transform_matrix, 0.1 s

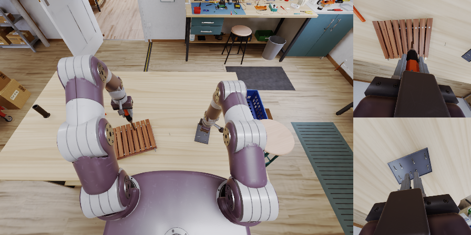R 498 -167 848, 19 1 -98, 91 -37 17, 12. L 482 286 1026, -2 0 -100, 11 -99 0, 31. Base. Camera 15 3 1710, 55 1 -83, 2 -100 0
right matrix: 0.361 0.913 0.190 0.498 0.929 -0.370 0.009 -0.167 0.078 0.173 -0.982 0.848; gripper: 0.012
left matrix: 0.994 0.110 -0.021 0.482 0.110 -0.994 -0.005 0.286 -0.021 0.002 -1.000 1.026; gripper: 0.031
base: 0.000 0.000 0.000

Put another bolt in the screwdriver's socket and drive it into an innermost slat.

right matrix: 0.308 0.944 0.117 0.499 0.951 -0.311 0.004 -0.173 0.040 0.110 -0.993 0.852
left matrix: 0.989 0.150 -0.018 0.485 0.150 -0.989 -0.001 0.306 -0.018 -0.001 -1.000 1.026; gripper: 0.000
